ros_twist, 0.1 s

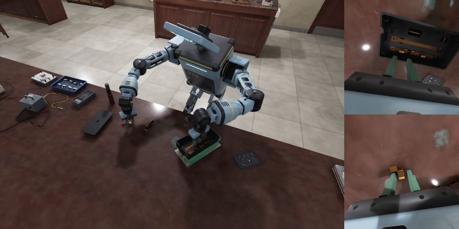R 657 -230 20, 0 0 -100, -91 41 0, 30. L 599 294 173, 0 -1 -100, -95 32 0, 26. Base. Camera 1166 532 1009, -56 -41 -72, -61 79 1

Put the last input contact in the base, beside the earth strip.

right_twist: {linear: {x: 0.000, y: 0.000, z: 0.000}, angular: {x: 0.00, y: 0.00, z: 0.00}}
right_gripper: {position: 0.026}
left_twist: {linear: {x: 0.000, y: 0.000, z: 0.000}, angular: {x: 0.00, y: 0.00, z: 0.00}}
left_gripper: {position: 0.026}
cmd_vel: {linear: {x: 0.000, y: 0.000}, angular: {z: 0.00}}
